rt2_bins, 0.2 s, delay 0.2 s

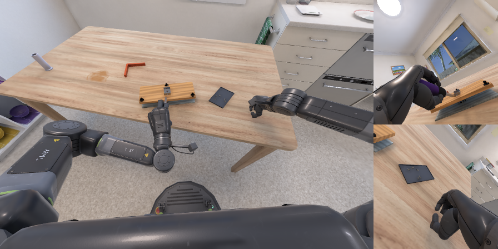R 471 -353 57, 0 1 -100, 99 -12 0, 1, tips 17 36 106, 18 59 108, 7 44 74, -10 40 66, -21 39 60. L 450 61 141, 87 3 -49, -48 -11 -87, 21, tips 15 -25 124, 24 -59 125, 6 -64 125, -11 -42 57, -22 -42 51. Base. Head -3 53. Camera 107 -6 557, 53 -3 -85, -6 -100 0

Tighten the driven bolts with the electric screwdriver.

0 128 128 128 128 128 128 253 128 128 128 128 128 128 128 128 128 128 128 128 128 128 128 130 128 127 128 128 128 238 128 128 128 128 128 128 128 128 128 128 128 128 128 128 128 128 128 128 128 128
